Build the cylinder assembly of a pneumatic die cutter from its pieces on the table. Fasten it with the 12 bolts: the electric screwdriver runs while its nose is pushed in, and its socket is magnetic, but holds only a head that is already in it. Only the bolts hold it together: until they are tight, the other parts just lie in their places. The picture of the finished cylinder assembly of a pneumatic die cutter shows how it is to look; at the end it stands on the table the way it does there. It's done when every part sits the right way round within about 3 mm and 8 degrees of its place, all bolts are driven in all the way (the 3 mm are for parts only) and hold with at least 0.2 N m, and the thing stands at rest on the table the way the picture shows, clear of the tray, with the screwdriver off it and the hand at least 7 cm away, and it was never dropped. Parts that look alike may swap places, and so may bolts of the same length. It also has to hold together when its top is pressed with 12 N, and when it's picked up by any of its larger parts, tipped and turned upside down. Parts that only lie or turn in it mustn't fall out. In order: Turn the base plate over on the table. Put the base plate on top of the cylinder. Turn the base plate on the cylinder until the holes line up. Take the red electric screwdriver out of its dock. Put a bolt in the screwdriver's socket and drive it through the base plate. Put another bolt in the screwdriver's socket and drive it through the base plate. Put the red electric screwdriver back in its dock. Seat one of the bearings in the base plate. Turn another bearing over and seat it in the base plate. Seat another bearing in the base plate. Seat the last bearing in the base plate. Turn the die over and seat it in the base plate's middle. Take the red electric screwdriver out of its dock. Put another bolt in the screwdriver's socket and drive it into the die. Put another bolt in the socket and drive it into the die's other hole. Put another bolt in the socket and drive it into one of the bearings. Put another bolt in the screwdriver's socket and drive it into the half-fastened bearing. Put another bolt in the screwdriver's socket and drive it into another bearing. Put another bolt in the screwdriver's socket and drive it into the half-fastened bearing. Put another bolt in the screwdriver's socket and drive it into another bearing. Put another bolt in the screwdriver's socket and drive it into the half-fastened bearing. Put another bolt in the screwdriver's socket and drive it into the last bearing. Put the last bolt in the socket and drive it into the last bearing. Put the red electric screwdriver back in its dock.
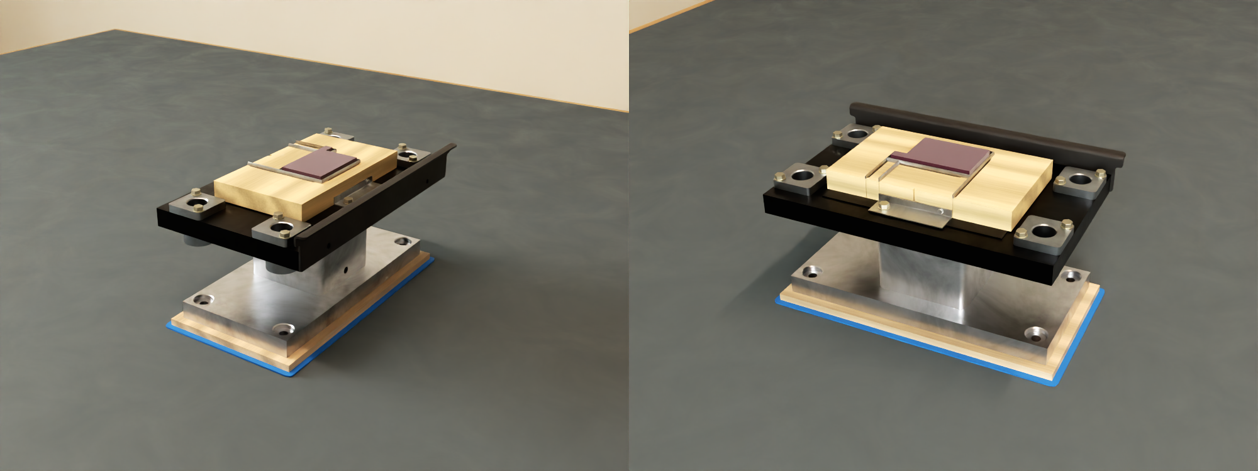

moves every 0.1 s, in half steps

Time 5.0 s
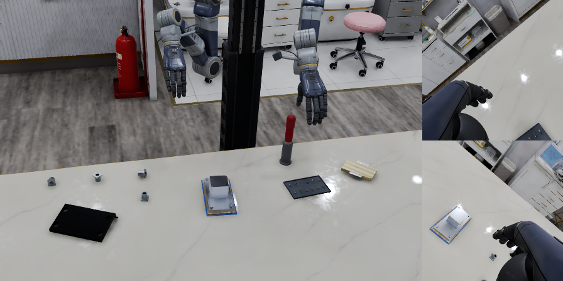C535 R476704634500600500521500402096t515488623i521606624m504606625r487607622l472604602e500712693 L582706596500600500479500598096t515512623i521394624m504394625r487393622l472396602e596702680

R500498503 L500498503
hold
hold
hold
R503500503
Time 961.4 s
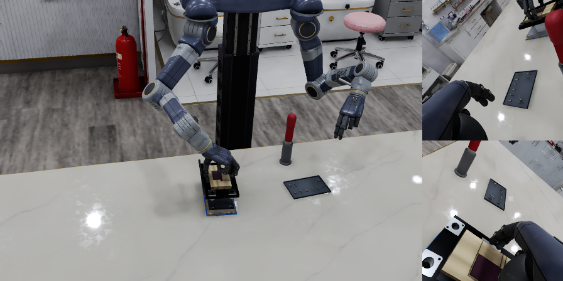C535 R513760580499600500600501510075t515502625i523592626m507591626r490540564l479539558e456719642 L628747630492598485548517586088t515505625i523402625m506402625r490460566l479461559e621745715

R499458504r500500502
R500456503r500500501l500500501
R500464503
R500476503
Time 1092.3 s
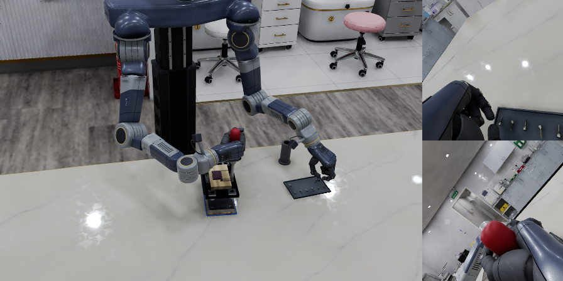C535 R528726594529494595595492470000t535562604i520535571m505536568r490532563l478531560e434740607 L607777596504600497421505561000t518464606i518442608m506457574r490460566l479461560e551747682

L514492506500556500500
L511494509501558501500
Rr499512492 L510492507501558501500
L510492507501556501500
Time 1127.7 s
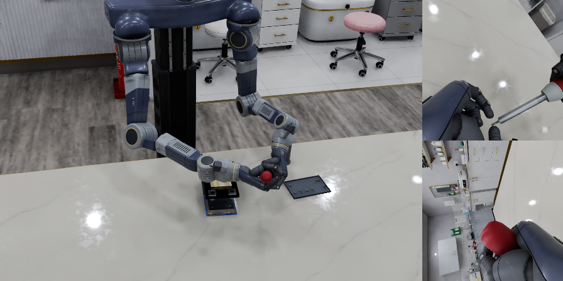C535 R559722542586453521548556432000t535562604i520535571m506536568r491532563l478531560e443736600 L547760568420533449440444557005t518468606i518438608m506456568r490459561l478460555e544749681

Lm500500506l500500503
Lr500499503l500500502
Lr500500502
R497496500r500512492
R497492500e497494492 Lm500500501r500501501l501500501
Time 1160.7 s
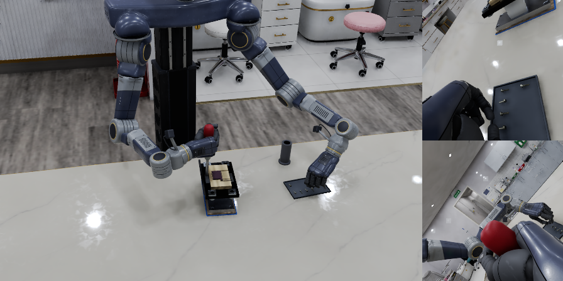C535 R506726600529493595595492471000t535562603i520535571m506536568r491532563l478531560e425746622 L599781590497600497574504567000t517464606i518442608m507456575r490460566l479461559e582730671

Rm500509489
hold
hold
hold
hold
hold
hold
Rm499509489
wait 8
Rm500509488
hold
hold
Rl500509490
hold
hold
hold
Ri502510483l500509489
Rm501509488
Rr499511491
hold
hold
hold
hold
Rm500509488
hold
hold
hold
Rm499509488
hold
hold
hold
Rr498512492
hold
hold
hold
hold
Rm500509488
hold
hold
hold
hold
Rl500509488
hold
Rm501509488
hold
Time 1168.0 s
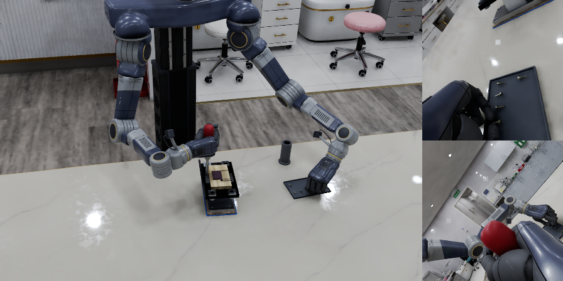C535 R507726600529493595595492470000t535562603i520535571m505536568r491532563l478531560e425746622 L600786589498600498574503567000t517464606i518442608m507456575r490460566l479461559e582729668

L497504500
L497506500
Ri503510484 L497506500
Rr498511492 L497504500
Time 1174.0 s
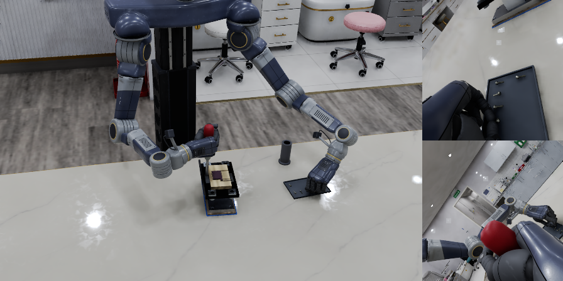C535 R507726600529493595595492470000t535562603i520535571m505536568r491532563l478531560e425746622 L600787589498600498574503567000t518460605i519447607m507456568r490460560l479461554e582730669

L499484499t501496498i501504498m500500497
L499488499i501505498m500500497r499499498l500499499
Lt501495497l500499499
L497498500m500499498r500499498l500499499
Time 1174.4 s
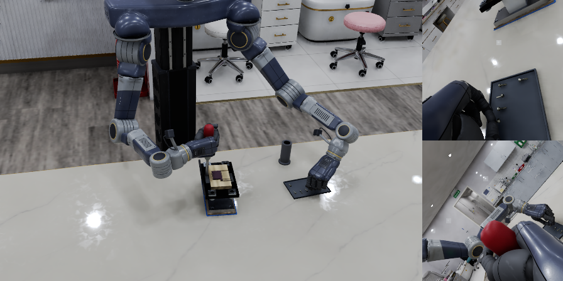C535 R506726600529493595595492470000t535562603i520535571m505536568r491532563l478531560e425746622 L600784589498600498574503567000t518460606i519448608m507456564r490459558l479459552e582730669

Ll500499499
Rm501509488 Lr500499499
Rl501509490 Lr499499499
R499508499 L499494501
R500506500 L499484501501498501500t500495498r500499499
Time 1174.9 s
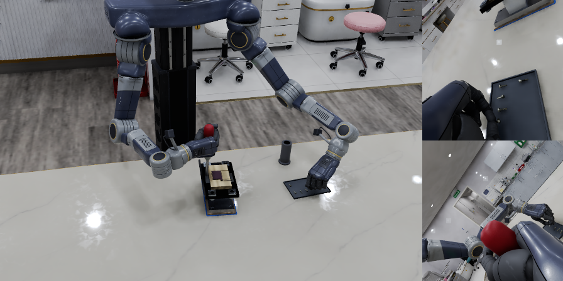C535 R507726600529493595595492470000t535562603i520535571m506536568r491532563l478531560e425746622 L600783589497600498574503567000t518460606i519448608m507455563r490458556l478458551e582730669

R500500500m500509488l500509489 L490472507501492507500i501505497
R500494503 L480462517501486513500
R500486503 L467456532504474521500
R500476503 L455454548508464531500
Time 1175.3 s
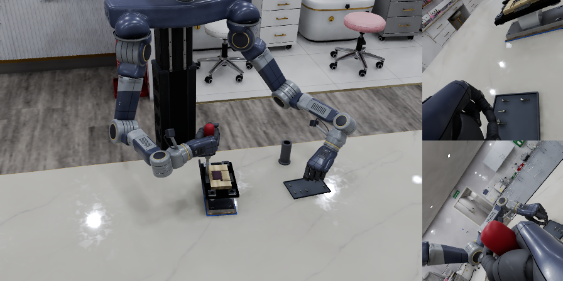C535 R507724599529491595595493470000t535562603i520535571m506536568r491532563l478531560e425746622 L594775594485599499562510578000t518460606i519448608m507455563r490457556l478458551e579733674

R506468494508502497500m500509488 L445458558508458537500
R516466482510506499500 L438464562508454537500
R530472459516510499500 L433466563508454540500e409544548
R544482436524514501500 L432466562510452541500
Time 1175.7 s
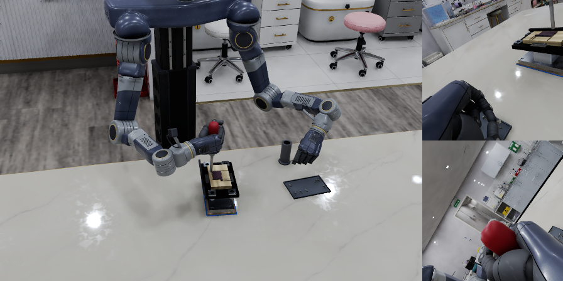C535 R512718593534482592594496465000t535562603i520535571m506536568r491532563l478531560e426744618 L580766608459591495528518594000t518460606i519448608m507455563r490457556l478458551e563743686

R551488424527518504500 L432466556511452542500
R553488420528520506500 L435470551513452544500
R553488420530520504500 L441478531515454544500
R557488424530520504500e521482459 L449486500520460542500
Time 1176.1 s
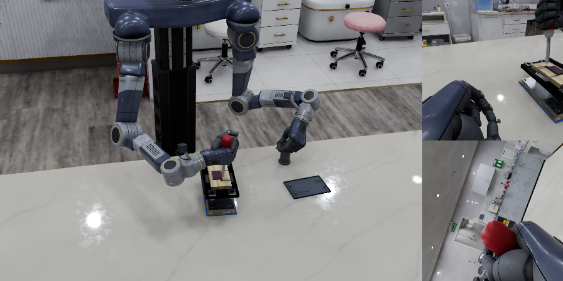C535 R524715574546463581588509453000t535562603i520535571m506536568r491532563l478531560e430741609 L566760615436575484487510599000t517460606i519448608m507455563r490457556l478458551e537749686

R558488425530520504500 L458498466525464542500
R560490424530520504500r498511491 L462508439530466544500
R558490422530520504500l500509489 L463514424531466545500
R554490421528520506500 L465514416531466542500
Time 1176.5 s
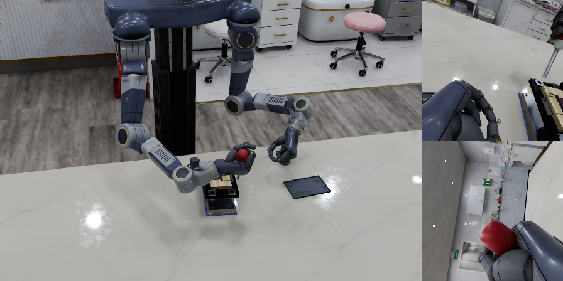C535 R538713557557448564581522445000t535562603i520535571m506536568r490532563l478531560e437737601 L557761601419554479464480591000t517460606i519448608m507455563r490457556l478458551e533749686

R554488421530520507500e534474466 L465514411531466542500
R555484422531520506500 L463516407531464545500
R555486428528520506500 L466516412528466542500
R550490434525518506500 L470514425524470535500
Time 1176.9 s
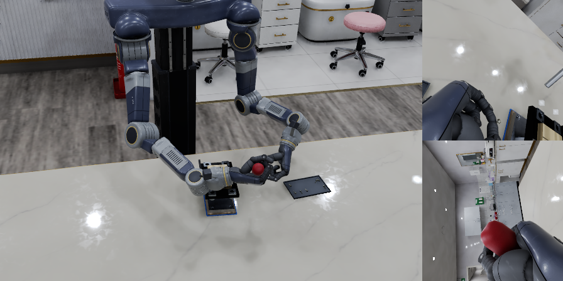C535 R550711539566439543572537442000t535562603i520535571m506536568r490532563l478531560e446731594 L549763581411533469455448573000t517460606i519448608m507455563r490457556l478458551e544749685

R538492448520514503500r499512492 L477510446518476527500
R526492466514510503500i503510484 L486506463513484518500
R513492482m499509488 L493502479507490510500
L496500493503496503500
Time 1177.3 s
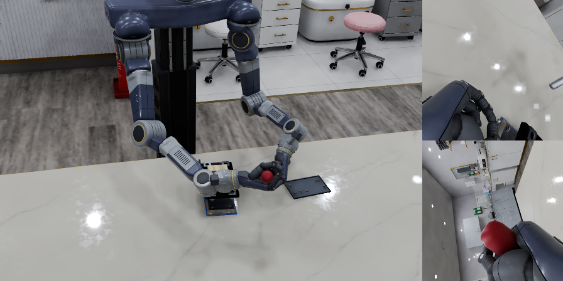C535 R555710532569436534568543441000t535562603i520535571m505536568r491532563l478531560e452727591 L547764573411525462455436563000t517460606i519448608m507455563r490457556l478458551e549748682

hold
R497496503501502501500
Rm500509488
R500498503
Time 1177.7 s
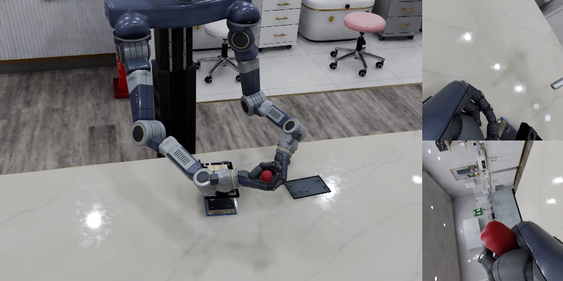C535 R555710532570436533568544441000t535562603i520535571m505536568r491532563l478531560e451727591 L547765573411525462455436563000t517460606i519448608m507455563r490457556l478458551e549748682

R500498503
Lt502491495i502509494m500500501r500500501
Lt502485491i503514490
Ri502510483m501509488r499511491 Lt503484490i504515489
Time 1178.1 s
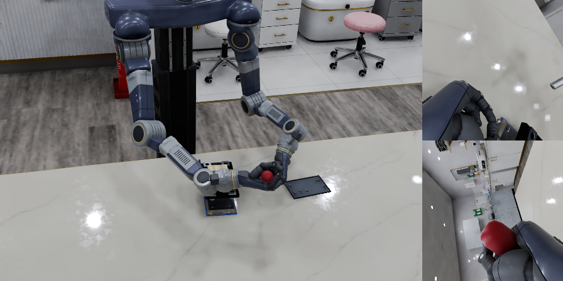C535 R555710532570436533568544441000t535562603i520535571m505536568r491532563l478531560e451727591 L547765573411525462455437563000t517460606i519448608m507455564r490457556l478458551e549748682

hold
Li504516488m500500499r500500499
hold
hold
hold
hold
Rr500512492
hold
hold
hold
Ri501510483
Rm500509488r499512492
hold
hold
Rr498511492
Ri503510484
hold
hold
hold
Rr499511491
hold
hold
Rm499509488
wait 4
Rm500509489r499512492l500508488
hold
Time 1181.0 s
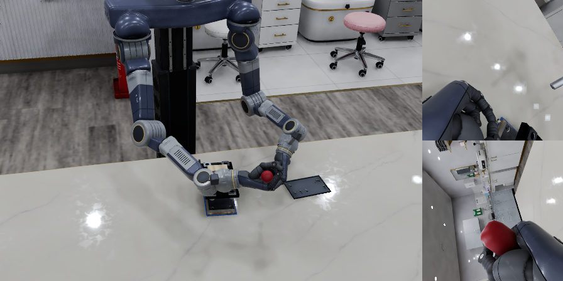C535 R555710532570436533568544441000t535562603i520535571m505536568r491532563l478531560e451727591 L547765573411525462455437563000t517460606i519448608m507455563r490457556l478458551e549748682

R497498506 L500498503
R499502510499498501500m501509488 L501496501
R500510520497496500500 L503494497500500503500e520494497
R501518530 L503492494501500504500
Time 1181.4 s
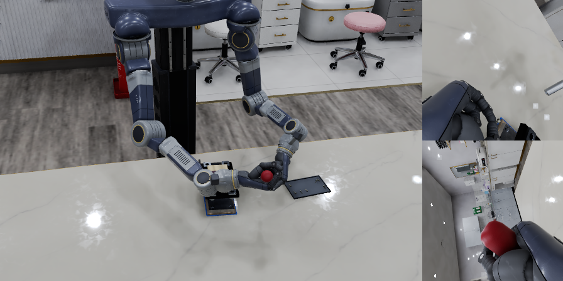C535 R555712534569436535569543442000t535562603i520535571m506536568r491532563l478531560e451728592 L547764573411524462456436563000t517460606i519448608m507455563r490457556l478458551e550747682

R500526537497496500500l500509489e494512511 L504490493503500506500
R500530542497494500500 L500490492503500506500
R500526540496496499500 L499490493501500504500
R501522533 L500492497500500503500
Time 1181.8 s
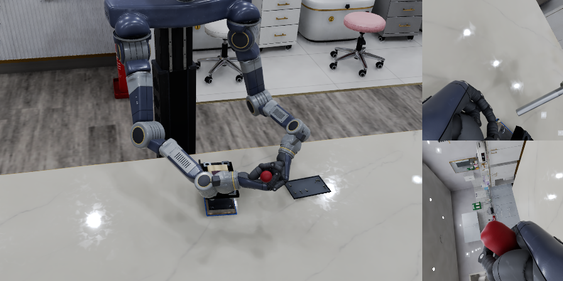C535 R556718543568437538571541443000t535562603i520535571m506536568r491532563l478531560e450731596 L548762571410522463458433562000t517460606i519448608m507455563r490457556l478458551e554746680

R499514521500498500500l501509489
R499508513500498500500
L499498501
hold
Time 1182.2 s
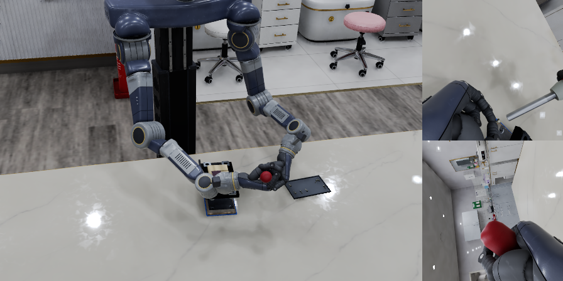C535 R556720545567436538571541443000t535562603i520535571m506536568r491532563l478531560e450733598 L548762571410521463459433562000t517460606i519448608m507455563r490457556l478458551e555746680

R499498501
Rm500509489 L499498501
hold
hold
hold
hold
hold
hold
hold
hold
hold
Rm499509488
hold
Rl500509489
hold
hold
hold
Rm500509488
hold
hold
Rm501509489
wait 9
Rm500509488 Li504516487
L497498500
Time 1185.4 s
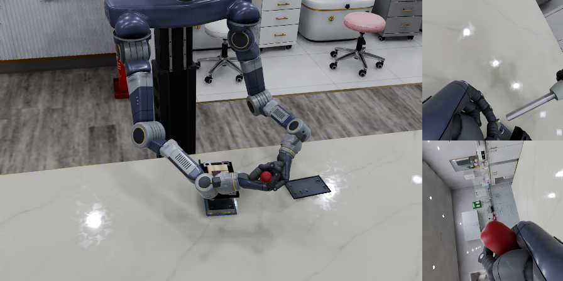C535 R556720545567436538571541443000t535562603i520535571m506536568r491532563l478531560e450733598 L548762571410521463459433562000t517460606i519448608m507455563r490457556l478458551e555746680

L496496499
L494494497
L494490494
L494492494
